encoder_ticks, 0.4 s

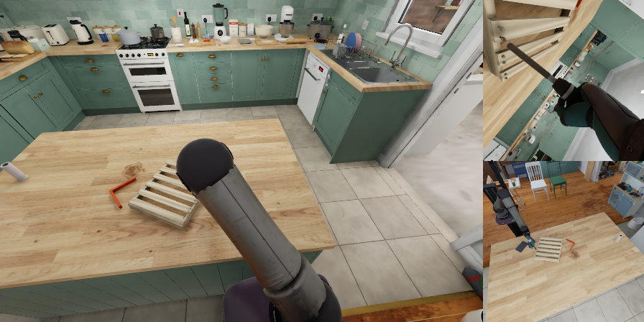R joints -42 49 -14 102 31 -47 -97, 663 222 203, 85 -50 -15, 48 87 -13, 0, tips 35 64 102, 20 38 67, 6 37 67, -9 33 63, -22 32 59. Torso joints 679. Base. Camera 23 145 807, 70 -9 -71, -13 -99 0
1573,2604,1893,3208,2401,1508,948,0,35,64,102,20,38,67,6,37,67,-9,33,63,-22,32,59,679,0,0,2048

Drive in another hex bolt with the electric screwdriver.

1546,2610,1886,3218,2430,1471,924,0,34,65,102,21,47,58,5,45,58,-11,43,54,-23,42,47,679,0,0,2048
